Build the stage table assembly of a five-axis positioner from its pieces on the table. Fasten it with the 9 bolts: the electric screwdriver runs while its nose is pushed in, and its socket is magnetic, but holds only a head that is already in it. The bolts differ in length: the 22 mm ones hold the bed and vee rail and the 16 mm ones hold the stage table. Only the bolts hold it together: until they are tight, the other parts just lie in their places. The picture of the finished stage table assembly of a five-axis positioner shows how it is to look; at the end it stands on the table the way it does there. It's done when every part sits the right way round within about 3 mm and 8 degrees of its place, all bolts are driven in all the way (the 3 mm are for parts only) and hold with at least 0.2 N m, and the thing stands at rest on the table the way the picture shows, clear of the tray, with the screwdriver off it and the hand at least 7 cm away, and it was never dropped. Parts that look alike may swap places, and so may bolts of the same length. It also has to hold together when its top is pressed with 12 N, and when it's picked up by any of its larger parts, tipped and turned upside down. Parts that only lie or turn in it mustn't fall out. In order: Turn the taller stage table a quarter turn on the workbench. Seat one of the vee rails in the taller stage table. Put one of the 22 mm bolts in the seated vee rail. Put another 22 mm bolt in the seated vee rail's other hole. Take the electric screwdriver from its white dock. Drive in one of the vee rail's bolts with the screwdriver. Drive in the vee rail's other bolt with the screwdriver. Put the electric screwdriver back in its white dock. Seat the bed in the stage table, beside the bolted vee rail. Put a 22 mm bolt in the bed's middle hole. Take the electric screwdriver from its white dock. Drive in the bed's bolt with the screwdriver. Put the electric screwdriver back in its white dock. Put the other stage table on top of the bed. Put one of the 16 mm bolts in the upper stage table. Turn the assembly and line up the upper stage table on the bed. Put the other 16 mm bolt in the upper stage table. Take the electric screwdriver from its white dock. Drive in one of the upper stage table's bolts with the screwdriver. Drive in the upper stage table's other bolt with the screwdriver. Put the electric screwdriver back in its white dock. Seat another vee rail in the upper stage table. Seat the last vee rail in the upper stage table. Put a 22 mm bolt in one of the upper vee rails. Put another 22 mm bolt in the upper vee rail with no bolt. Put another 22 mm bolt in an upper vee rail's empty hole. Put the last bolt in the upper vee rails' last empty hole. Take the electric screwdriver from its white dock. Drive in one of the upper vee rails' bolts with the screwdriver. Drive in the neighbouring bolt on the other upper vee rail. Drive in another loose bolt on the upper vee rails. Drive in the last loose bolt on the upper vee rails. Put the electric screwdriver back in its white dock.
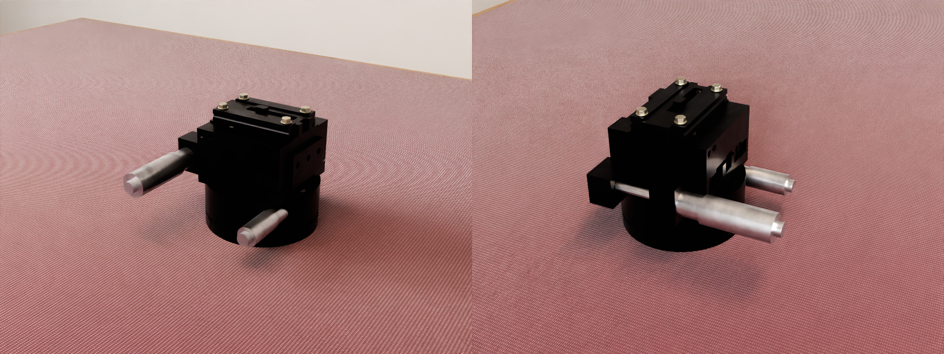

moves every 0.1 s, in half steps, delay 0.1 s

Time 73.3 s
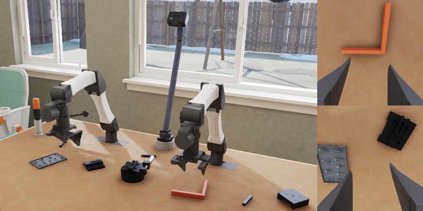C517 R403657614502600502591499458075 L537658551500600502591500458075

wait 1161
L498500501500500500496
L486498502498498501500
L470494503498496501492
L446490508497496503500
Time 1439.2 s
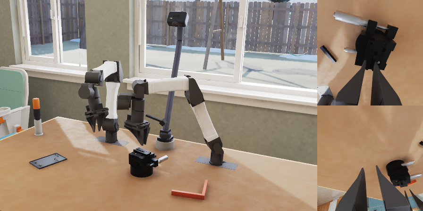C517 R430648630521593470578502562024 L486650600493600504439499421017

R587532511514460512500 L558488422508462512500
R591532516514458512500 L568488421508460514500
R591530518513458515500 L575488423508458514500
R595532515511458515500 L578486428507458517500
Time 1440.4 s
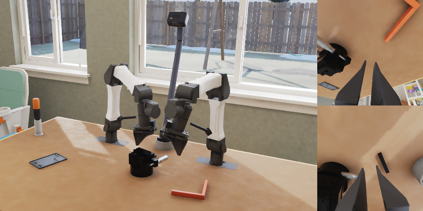C517 R481664634507600498517501599024 L524646566466594499506501400017

R578536529499474511500 L556500485499476511500
R551538524499482509500 L543500491499480509500
R532540517499488504500 L534500494500486506500
R517538507 L520500498499490504500
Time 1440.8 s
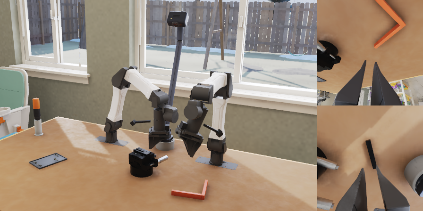C517 R495671638500600499501501600024 L534646563461592492522501402017

R506534505
R499526502
hold
hold
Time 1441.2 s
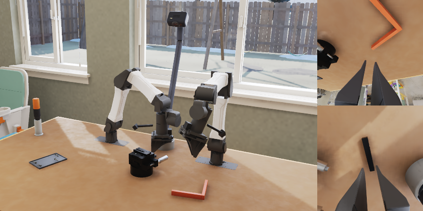C517 R497676639500600498498502600024 L537646562460591490526501403017

L500498500
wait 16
R501508502
R501520504
R501530504
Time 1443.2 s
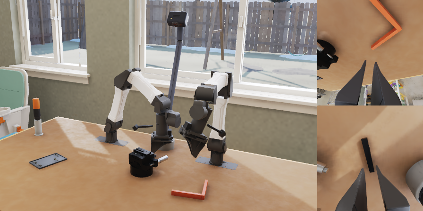C517 R497677639500600498498502600024 L537646562460591490526501403017

R501534502499500502500
R500530500
R500520500
hold
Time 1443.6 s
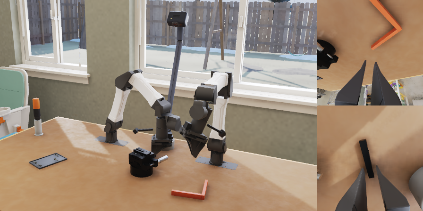C517 R497681640500600498498502600024 L537646562460591490526501403017

hold
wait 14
R499506502501500502476
hold
hold
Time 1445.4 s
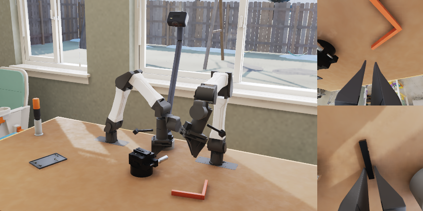C517 R497682640500600498498502600010 L537646562460591490526501403017

hold
R498500501
R498488499500500500500
R499474498
R501458496498500499500
R503450495
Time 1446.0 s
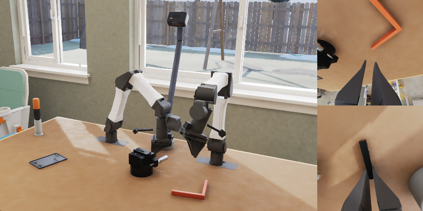C517 R497680640499600498498501600011 L537646562460591490526501403017

R503452495
R501464498
R499478498
hold
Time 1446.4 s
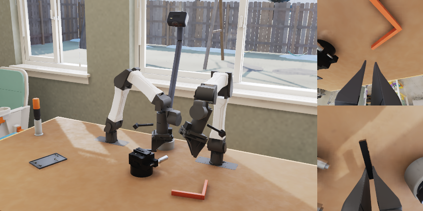C517 R497674639500600498498502600011 L537646562460591490526501403017

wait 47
R499490496 L498498501501500502500
R490480488493496498500 L484496501502502506500
R480470477485490498500 L467494502505502509505
R466454464477482499500 L446488502508502514500
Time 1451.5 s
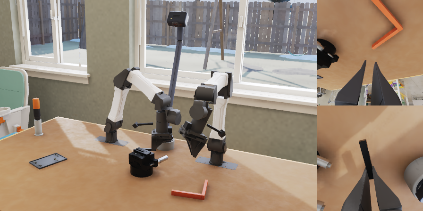C517 R496672638500600496497504600011 L536646562458590491526502403020

R456446457468476499500 L426484504512504517500
R449438455465474500500 L405478512515508523500
R443432457461472503500 L389472519520508525500
R440430455461474508500 L380470530523510527500
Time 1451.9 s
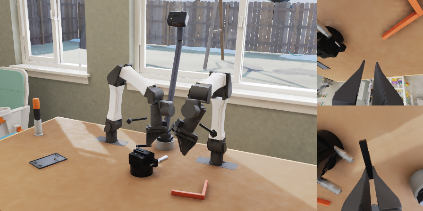C517 R489664631503598479483521596011 L523643564449586499522512403022

R440432454459474510500 L376468540527510525504
R445436450458476513500 L379468549528512523500
R450438446458478513500 L380464553529514520500
R461438441457480515500 L385462560531516520500
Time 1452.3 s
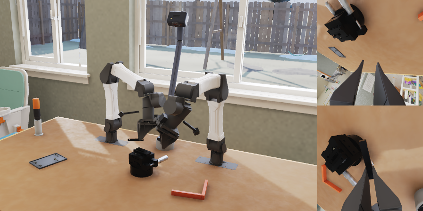C517 R480653624502590457467541585011 L503637571437576515513529405026

R470438436458482519500 L391462569532516517500
R474438435458486521500 L398464577534516515500
R474438437459490523500 L406464581535516512503
R474442443463494522500 L417468578533516511500
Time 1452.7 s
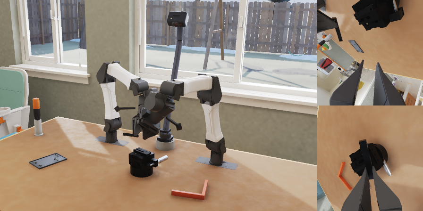C517 R475643613498578437454555570011 L484631582432565534500547412026

R475446453468496520500 L430474572530516508495
R479454465476498518500 L445480561523514506500
R482462474479500515500 L457484551518512503500
R487474483 L470488540515508502500
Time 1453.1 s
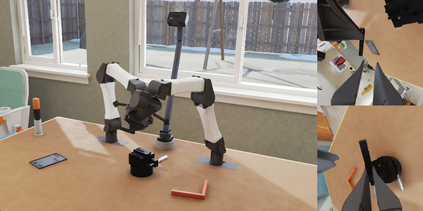C517 R471636606492566426445559559011 L473626594433555550490561421024

L478492532511506501500
R494488495 L485494519507504502500
hold
L495498504502502501500
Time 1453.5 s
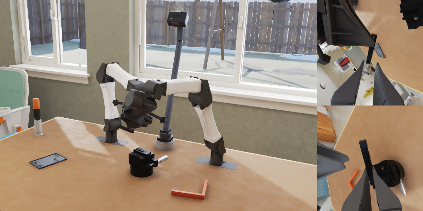C517 R471634605490564424443560557011 L469625599434551555487565425024

hold
hold
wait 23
L494506506
L485514513502500499500
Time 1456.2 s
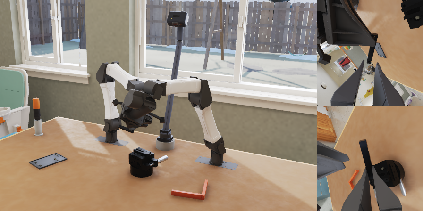C517 R471634605490564424443560557011 L469625599435551556487565425024

L478522517
L477526520503500497500
L478522517
L481518514
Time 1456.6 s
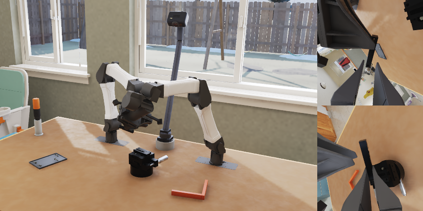C517 R471634605490564424443560557011 L466628601435551556487566426024

L486514510
hold
hold
hold
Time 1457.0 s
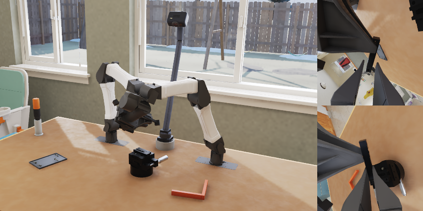C517 R471634605490564424443560557011 L464629603435550557487566426024

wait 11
L498508501
L498510501
L498510501
hold
hold
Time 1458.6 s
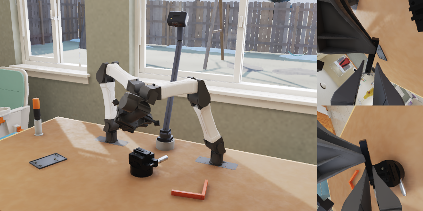C517 R470634605490564424443560557011 L464630603435550557487566426024

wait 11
L498506501499500498476
hold
hold
hold
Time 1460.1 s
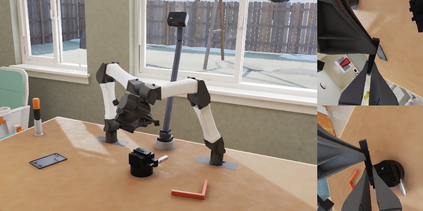C517 R470634605490564424443560557011 L464630603435550557487566426010

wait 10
R495492497 L498504501
R496494499496500501500 L498502501500500500500
R494496500498500501514
L496502501
hold
L498500501
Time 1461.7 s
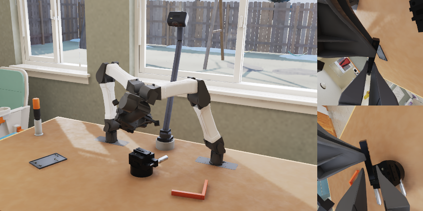C517 R470634605491564423443560557025 L464630603435550557487566426010

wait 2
R497494505
R500486515
R501478523
R507470529
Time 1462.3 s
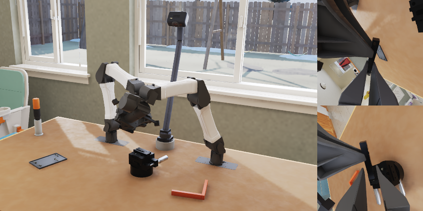C517 R470633606490563423443560557025 L464630603435550557487566426010

R507464531
R507464531499498498500
R505468530
R502472527
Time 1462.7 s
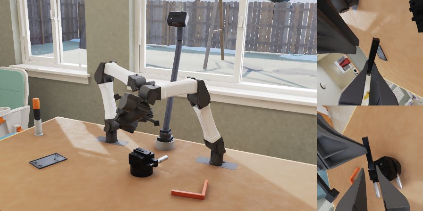C517 R472629611491564424443560556025 L464630603435550557487566426010

R501480518
hold
R500492506
hold
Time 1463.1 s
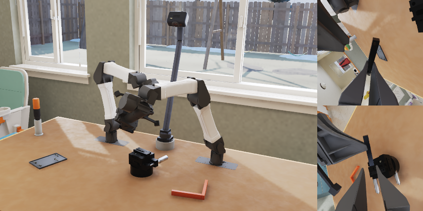C517 R472626614491564424443559556025 L464630603435550557487566426010

hold
R500492500
hold
hold
hold
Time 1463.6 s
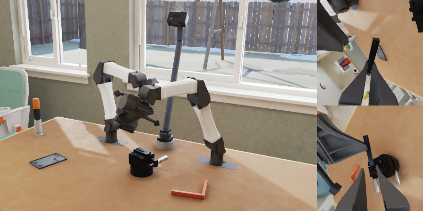C517 R472626614491564424443559556025 L464630603435550557487566426010

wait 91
R494494502499502498510 L498502501498502501500
R482492503503506495500 L501508502487504498500
R466488506508510491526 L502514501476510497500
R442484509512518486500 L505518503467514495500
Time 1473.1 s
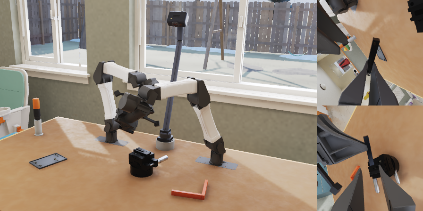C517 R471626614491564424444560557035 L464631603436552556487565425010

R425482515516522483514 L507520504463518495500
R413482524519528480500 L513518502462520493500
R412484533520530477500 L515516500462522493500
R415490536520532475500 L516514497462522491500
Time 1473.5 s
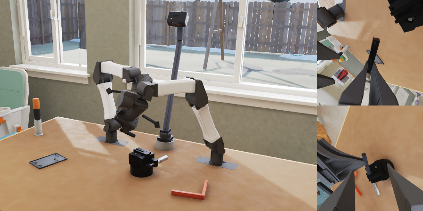C517 R460624617488572431456558568066 L465635604443566550481549415010

R421498537519534473500 L518516497462524491500
R433506533517534472500 L520518496464526490500
R444512530517534472500 L521522494464528490500
R452518529517534472500 L520524492465528490500
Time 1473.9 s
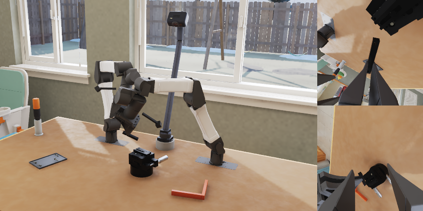C517 R446623622487581443480555581066 L469638603454579541471530409010

R458520527515534473500 L520526490465530490500
R462520526514534471500 L517526488467530489500
R464518528512536471500 L517528488467530489500
R467516529512536471500 L520528490469532487500
